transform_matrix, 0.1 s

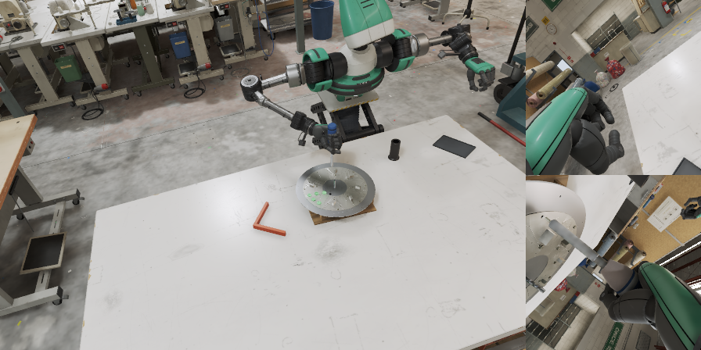R 544 -308 187, 99 -10 -8, 8 99 -13, 0, tips 35 64 102, 20 37 69, 5 36 69, -9 31 64, -22 30 62. L 530 297 270, 42 0 -91, -91 1 -42, 2, tips 17 -34 106, 18 -60 108, 7 -43 74, -10 -40 66, -21 -39 59. Base. Camera 1561 -770 1064, -75 12 -66, 26 96 -13
right matrix: -0.095 0.084 0.992 0.544 -0.122 0.988 -0.095 -0.308 -0.988 -0.130 -0.084 0.187; gripper: 0.000; thumb: 0.035 0.064 0.102; index: 0.020 0.037 0.069; middle: 0.005 0.036 0.069; ring: -0.009 0.031 0.064; little: -0.022 0.030 0.062
left matrix: -0.008 -0.906 0.423 0.530 -1.000 0.007 -0.003 0.297 0.000 -0.423 -0.906 0.270; gripper: 0.002; thumb: 0.017 -0.034 0.106; index: 0.018 -0.060 0.108; middle: 0.007 -0.043 0.074; ring: -0.010 -0.040 0.066; little: -0.021 -0.039 0.059
base: 0.000 0.000 0.000

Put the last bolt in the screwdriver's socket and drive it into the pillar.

right matrix: -0.100 0.083 0.991 0.545 -0.122 0.988 -0.095 -0.308 -0.987 -0.131 -0.089 0.184; thumb: 0.034 0.066 0.102; index: 0.020 0.043 0.056; middle: 0.006 0.043 0.057; ring: -0.010 0.041 0.055; little: -0.021 0.039 0.049
left matrix: -0.007 -0.906 0.423 0.529 -1.000 0.007 -0.004 0.297 0.001 -0.423 -0.906 0.270; gripper: 0.003; index: 0.018 -0.060 0.107; middle: 0.007 -0.043 0.075; ring: -0.010 -0.041 0.066
